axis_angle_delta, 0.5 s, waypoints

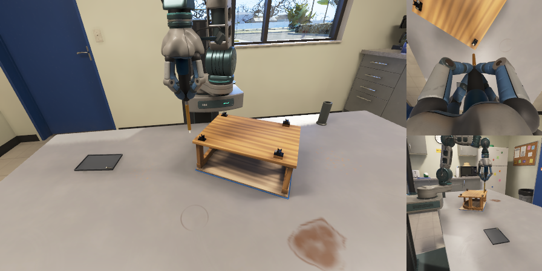R 511 -111 292, 0 -1 -100, 68 -74 1, 16, tips 0 -17 154, 17 0 155, 0 18 155, -17 0 155. Base. Camera 1024 -125 448, -86 10 -51, 14 99 -4

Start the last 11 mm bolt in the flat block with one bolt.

position: 0.4 1.8 -0.5; rotation: 0.16 0.10 0.98 1.9; gripper: 0.1; thumb: 0.0 1.8 -1.0; index: -3.0 -0.1 -2.1; middle: 0.1 -3.3 -2.6; ring: 3.1 -0.1 -2.2
base: 0.0 0.0 0.0
